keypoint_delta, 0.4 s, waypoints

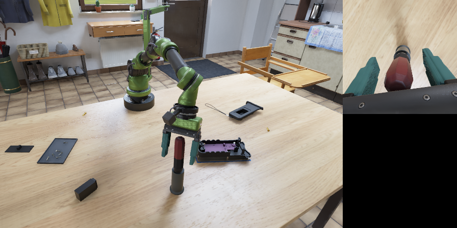R 34 431 480, -10 96 -27, -93 0 36, 75. Camera 584, 2 52 86, 100 -3 0

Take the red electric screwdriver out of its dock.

R500501500464499514538499484
